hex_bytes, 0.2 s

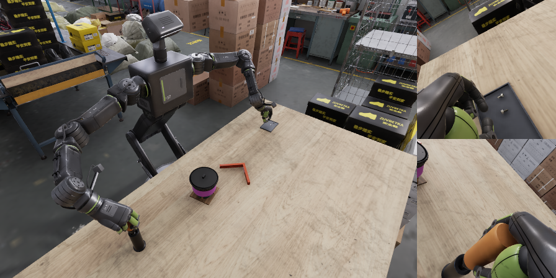R -277 703 410, 3 99 12, 98 -1 -21, 26, tips 14 27 124, 24 71 125, 6 66 125, -10 43 56, -22 42 51. L 375 861 1210, 16 98 -14, -62 -1 -79, 2, tips 17 -34 106, 18 -59 108, 6 -44 74, -10 -40 66, -21 -39 59. Base. Camera 884, -1 64 77, 100 1 0

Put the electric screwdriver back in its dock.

8057FE825800800800E02800800800800800800800800800800800800800800800800800800800800800FA1800800800800800800800800800800800800800800800800800800
